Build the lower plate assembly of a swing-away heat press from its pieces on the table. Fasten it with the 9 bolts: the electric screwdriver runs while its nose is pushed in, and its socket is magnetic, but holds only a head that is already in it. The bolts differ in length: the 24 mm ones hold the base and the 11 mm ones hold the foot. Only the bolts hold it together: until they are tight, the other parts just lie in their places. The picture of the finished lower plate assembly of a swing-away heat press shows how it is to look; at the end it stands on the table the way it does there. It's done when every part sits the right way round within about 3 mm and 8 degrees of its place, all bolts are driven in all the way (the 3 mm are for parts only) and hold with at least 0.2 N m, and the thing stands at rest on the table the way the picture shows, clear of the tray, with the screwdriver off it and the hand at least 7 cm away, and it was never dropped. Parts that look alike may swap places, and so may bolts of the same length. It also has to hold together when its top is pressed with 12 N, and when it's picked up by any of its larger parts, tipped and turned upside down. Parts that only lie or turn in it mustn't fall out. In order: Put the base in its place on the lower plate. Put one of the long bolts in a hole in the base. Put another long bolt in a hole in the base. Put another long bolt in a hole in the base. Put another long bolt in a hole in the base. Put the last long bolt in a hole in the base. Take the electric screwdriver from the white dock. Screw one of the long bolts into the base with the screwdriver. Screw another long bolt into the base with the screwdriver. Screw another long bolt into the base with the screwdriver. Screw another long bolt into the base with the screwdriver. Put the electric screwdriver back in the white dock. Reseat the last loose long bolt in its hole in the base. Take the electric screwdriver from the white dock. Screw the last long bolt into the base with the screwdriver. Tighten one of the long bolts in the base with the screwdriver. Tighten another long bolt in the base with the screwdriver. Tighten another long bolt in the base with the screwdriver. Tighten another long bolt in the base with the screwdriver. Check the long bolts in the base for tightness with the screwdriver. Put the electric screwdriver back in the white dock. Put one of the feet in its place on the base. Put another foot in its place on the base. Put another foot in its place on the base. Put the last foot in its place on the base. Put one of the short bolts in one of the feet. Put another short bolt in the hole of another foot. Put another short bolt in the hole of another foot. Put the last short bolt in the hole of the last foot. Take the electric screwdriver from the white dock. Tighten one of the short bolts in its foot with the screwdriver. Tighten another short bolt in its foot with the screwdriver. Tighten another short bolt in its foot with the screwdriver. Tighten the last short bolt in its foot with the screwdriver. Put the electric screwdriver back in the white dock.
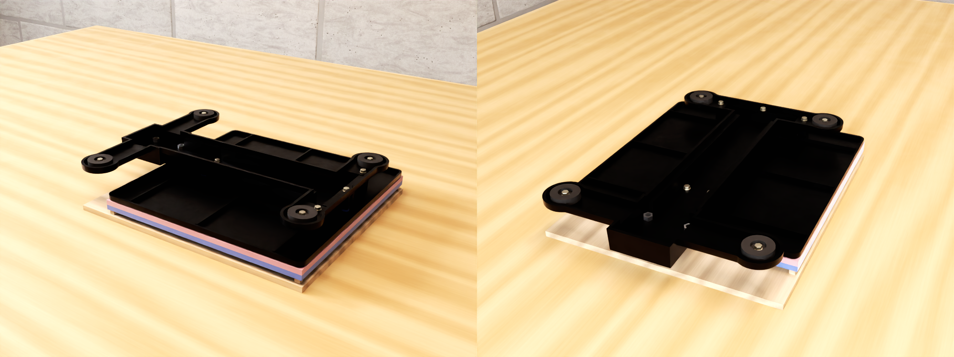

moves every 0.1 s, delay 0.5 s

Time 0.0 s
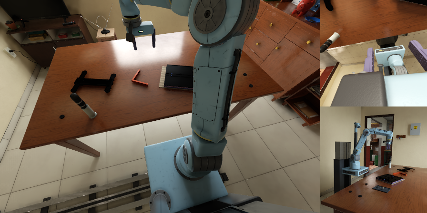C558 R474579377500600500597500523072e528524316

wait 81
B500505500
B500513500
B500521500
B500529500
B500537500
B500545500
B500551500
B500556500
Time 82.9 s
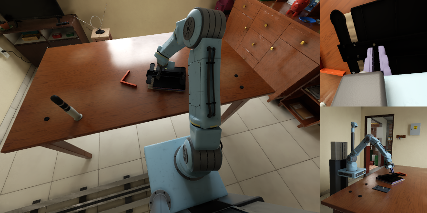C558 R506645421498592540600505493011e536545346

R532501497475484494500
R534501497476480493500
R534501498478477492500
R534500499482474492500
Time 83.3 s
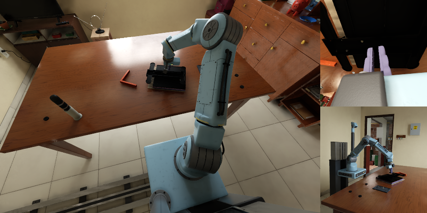C558 R516644419497600507600502507011e550553351

R533499499485472492500
R533499499488470492500e493510506
R532500501490468492500
R530499502492468491500
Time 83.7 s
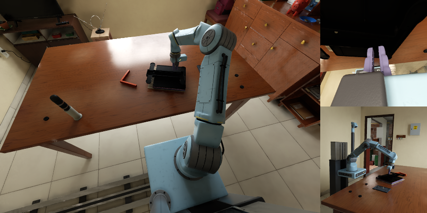C558 R529644418508597477595500532011e550563359

R530498503494468490500
R530499504495468490500
R530498504496468490500
R529498504497468490500e507485491
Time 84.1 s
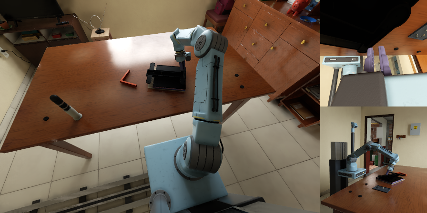C558 R544643418533589468568501573011e548567361

R529498505498469490500
R530499505500469489500
R527499505501469489500
R528498506502469490500e514483485
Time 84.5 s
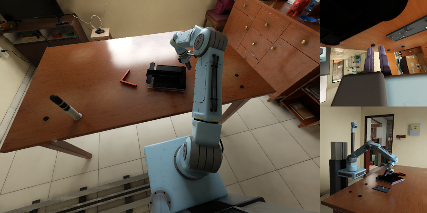C558 R556643419555581481532500595011e547563359

R527498506503469490500
R524504505504471491500
R520514505504474492500
R514523504503482496500e515508503
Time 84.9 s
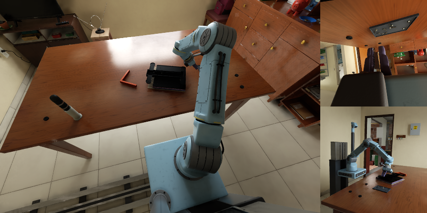C558 R568642421570571509486500599011e550556354

R506527502502492499500
R501523501501498500500
R500517500
R500509499
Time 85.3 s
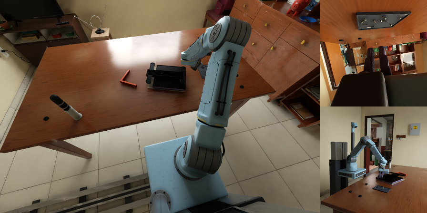C558 R578644424568560543446501584011e556552350

R500504500
hold
R500501500
hold
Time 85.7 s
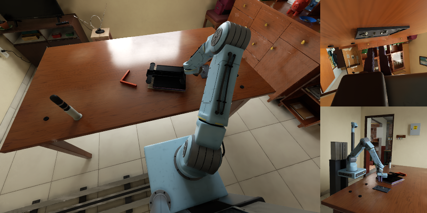C558 R580655424565559548440500580011e559558353

hold
hold
hold
hold
hold
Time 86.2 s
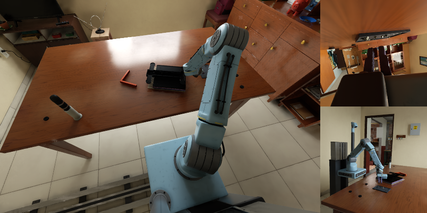C558 R580655424565558548440500580011e559558354

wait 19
R501501501
R505503504
R509507507
R512510509
R513510510
R511508508
R508507506
R505505504
R503505502
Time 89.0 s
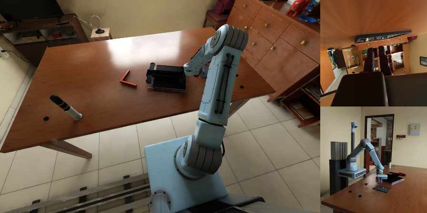C558 R582657426565559548440500580011e560561355

R501503501
R501502501
hold
R500501500
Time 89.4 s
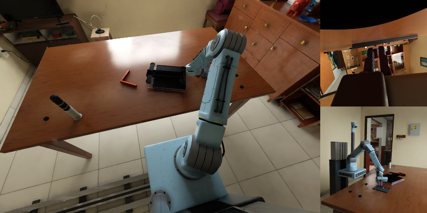C558 R587661429565559548440500580011e562565357

Re504501500
hold
hold
hold
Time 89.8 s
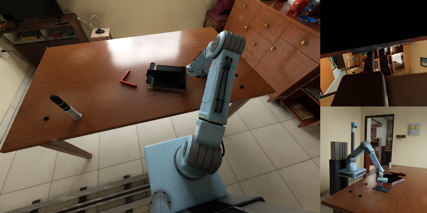C558 R587662430565558548440500580011e563566357

hold
hold
hold
hold
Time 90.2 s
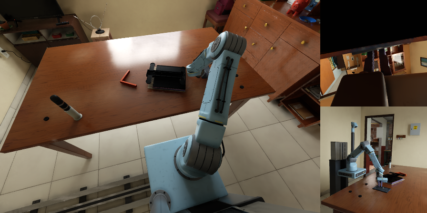C558 R587662430565558548440500580011e564566357

hold
hold
hold
hold
R500501500500500500489
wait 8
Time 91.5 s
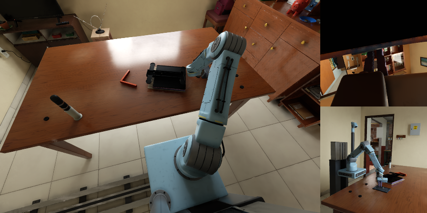C558 R587662430565558549440500580006e563566357

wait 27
R500497500
R500492499
R500482500
R500473500
R499464499500503501500
R499458499499506501500e494476484
R496465498499515502500
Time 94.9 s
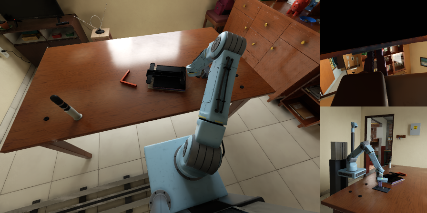C558 R587661430565558548440500580006e563565357

R493480495499526503500
R489492494498531504500
R488498493498534504500e484519518
R488500493499534504500
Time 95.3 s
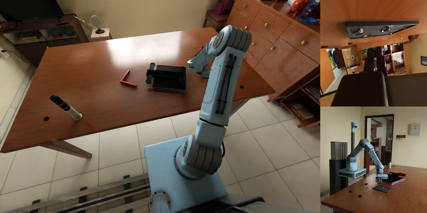C558 R587649429566559547443500582006e561556351

R487501493499534505500
R486500493500533505500
R485500493501534505500
R485500493501534504500
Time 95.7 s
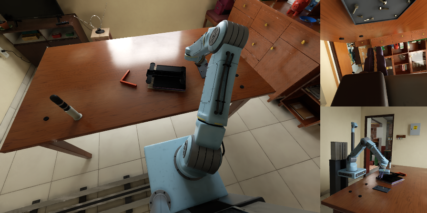C557 R583640427576564514483499599006e554559355

R486500494501533504500
R485500495502533504500
R485499495503533503500
R484499495503533503500
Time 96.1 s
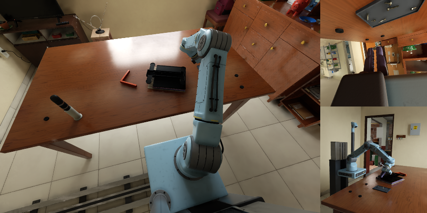C558 R577641424568570477533500594006e548569362

R484500496504534503500
R484500496504534502500
R485500496504533502500
R485500497504533501500e516504499
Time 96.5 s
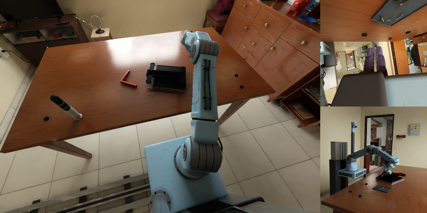C558 R571640421545574451574500568006e546581368

R485500498504533501500
R486499498504531500500
R486498499504530499500e512478491
R486499499505531499500
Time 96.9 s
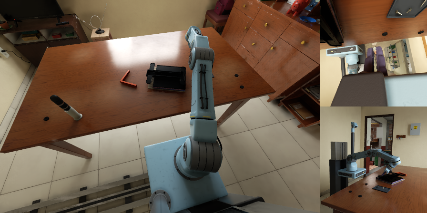C558 R565640420519579441595500530006e548589370

R486500500505532499500
R486499501504533498500
R485498501504534497500
R486498501504534497500
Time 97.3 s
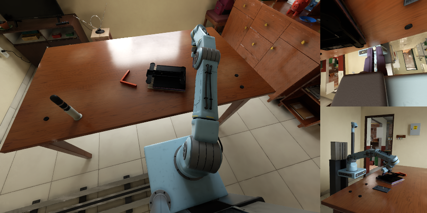C558 R558640419490582444598500482006e555584367

R487498500503534496500
R487499501502533496500
R487499501502533496500
R489499501502533495500
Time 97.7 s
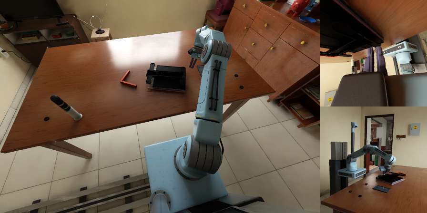C558 R552640419469586459579500439006e559572361

R489499500501533495500
R488498500501534495500
R489498500500534495500
R489498500499533495500
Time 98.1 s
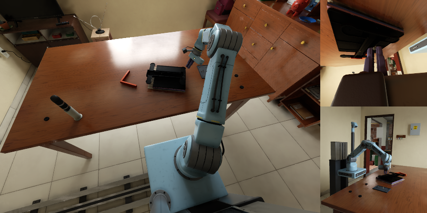C558 R545639420458589485534500406006e557559354

R488499500498533495500
R486498499497533496500
R483498498497533496500
R480497497497533496500
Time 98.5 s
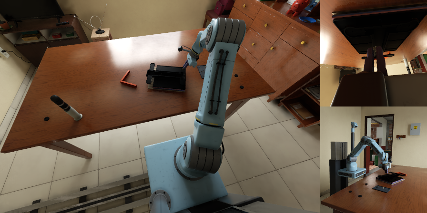C558 R540639420461592504491500400006e548549348

R476497497497533496500
R473497496496533496500
R468497494495533497500
R463496493495533497500
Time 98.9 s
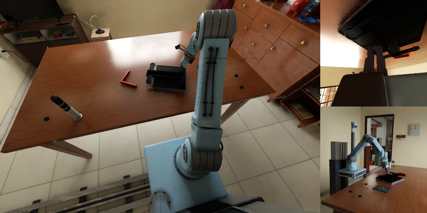C558 R535638419473595517444498417006e534543344

R459495492495533498500
R458498491495531499500
R465504492495526499500
R474510495496519499500
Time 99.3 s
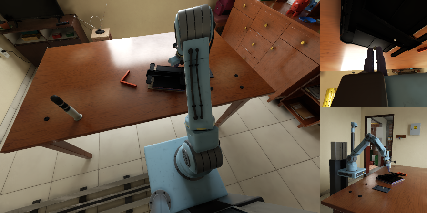C558 R524637418488597521411499454006e515543340

R487513498498510500500
R497511499
R501507500
hold
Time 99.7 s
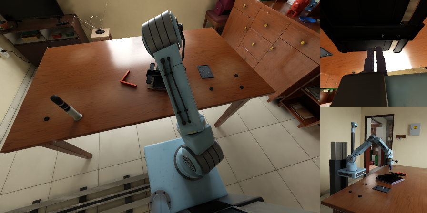C558 R506636415499599516400499499006e495547335

R500501500
hold
hold
hold
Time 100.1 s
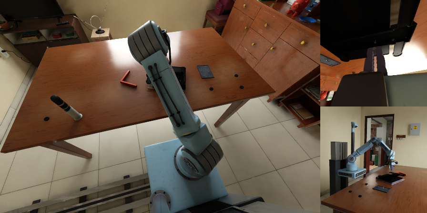C558 R501640414501599514401500513006e491551336

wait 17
R500501501495500500500
R500503502489501500500
R501506503483501501500e512520524
R501506503478501501500
R502505504476501501500
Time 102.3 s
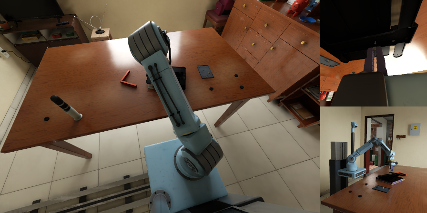C557 R501641414501599513401500512006e491551336

R501505504476501501500
R502506504477501501500
R501508503479500501500
R501510503482500501500
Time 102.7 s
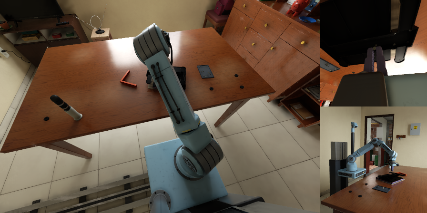C558 R502642415500600490401502513006e495558345

R501513502489500501500
R500515501
R499511499499500500500
R500508500
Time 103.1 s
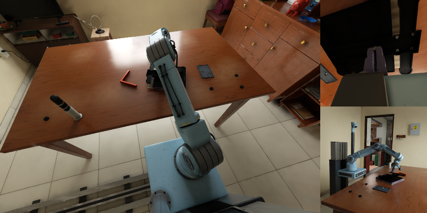C558 R502644416499591458401505513006e503575359

R500505500
hold
hold
hold
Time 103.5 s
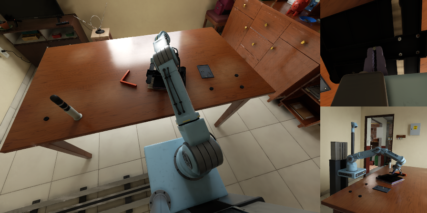C558 R502650417498586449401505512006e506584364

hold
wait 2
R500501500
hold
hold
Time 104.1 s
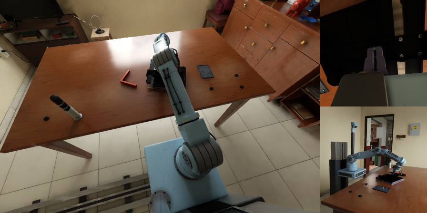C558 R502651417498586449401505512006e505585364

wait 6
R500500500501500500500
hold
R500500500
hold
hold
hold
